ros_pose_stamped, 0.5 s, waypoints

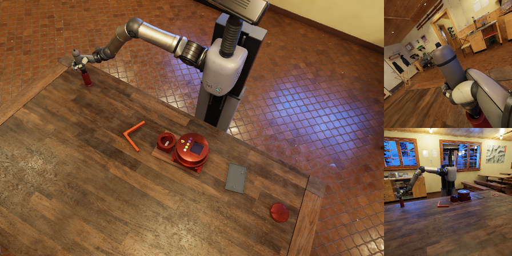R 308 -718 161, 98 1 -21, 0 -100 -4, 0, tips 13 43 100, 18 48 104, 4 45 103, -10 46 103. Base. Camera 906 183 1168, -50 -16 -85, -46 88 10
pose: {position: {x: 0.3084, y: -0.7182, z: 0.1608}, orientation: {x: -0.777, y: 0.016, z: -0.629, w: 0.016}}
gripper: {position: 0.0000}
thumb: {thumb_x: 0.0132, thumb_y: 0.0429, thumb_z: 0.0996}
index: {index_x: 0.0179, index_y: 0.0479, index_z: 0.1041}
middle: {middle_x: 0.0035, middle_y: 0.0454, middle_z: 0.1031}
ring: {ring_x: -0.0102, ring_y: 0.0460, ring_z: 0.1026}
base: {forward: 0.0000, left: 0.0000, turn_left: 0.000}

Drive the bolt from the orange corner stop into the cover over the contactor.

pose: {position: {x: 0.3088, y: -0.7165, z: 0.2430}, orientation: {x: -0.777, y: 0.013, z: -0.629, w: 0.014}}
thumb: {thumb_x: 0.0162, thumb_y: 0.0479, thumb_z: 0.0976}
index: {index_x: 0.0169, index_y: 0.0409, index_z: 0.1011}
middle: {middle_x: 0.0035, middle_y: 0.0462, middle_z: 0.1036}
ring: {ring_x: -0.0102, ring_y: 0.0457, ring_z: 0.1026}
base: {forward: -0.0001, left: 0.0000, turn_left: -0.001}
